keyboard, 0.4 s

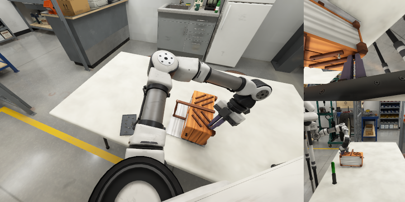R 286 490 269, -45 87 -19, 39 0 -92, 6. Base. Head -16 49. Camera 661, 0 76 66, 100 0 0

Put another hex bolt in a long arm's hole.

> d1 s1 z5
